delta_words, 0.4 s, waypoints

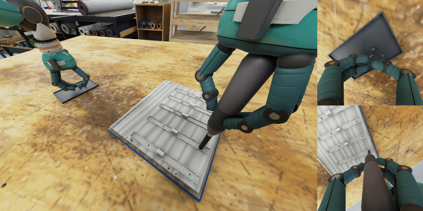R 102 123 112, 2 100 -5, 59 -5 -80, 21, tips 0 -18 143, 12 21 146, -12 18 146. L -337 261 362, 0 100 0, 97 0 26, 6, tips 0 12 129, 12 -11 130, -12 -11 130. Base. Head 15 45. Camera 277, 0 71 71, 100 0 0

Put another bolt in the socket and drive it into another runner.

R up 4 close 15t500523489i500477490m500486495 L down 3 away 2 cw 2 close 1t500499500i500500500m500500500 B500500500 E499500
